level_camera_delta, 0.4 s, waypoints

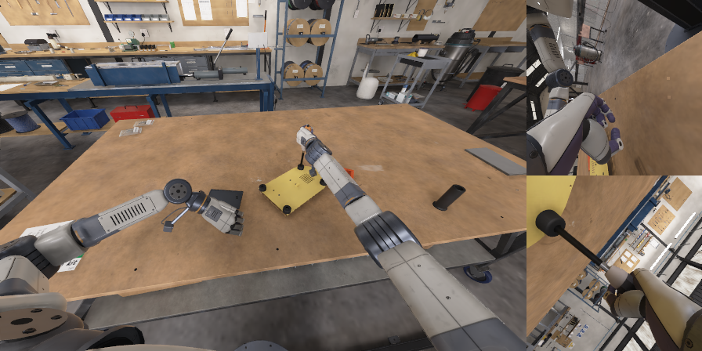R 225 393 722, 59 5 80, -80 11 59, 0, tips 35 64 103, 20 38 67, 5 37 67, -9 33 63, -22 31 61. L -88 524 332, 42 82 39, -72 5 69, 3, tips 17 -34 107, 18 -60 108, 6 -43 74, -10 -40 66, -21 -39 59. Base. Head 12 42. Camera 582, 0 67 74, 100 0 0

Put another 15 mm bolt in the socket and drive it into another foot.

R500500500500500500500t499501499i500509490m500509490r499511489l500508485 L500500500500500500501t501500500i500500500m500500500r500500499l500500500 B500500500 E500500
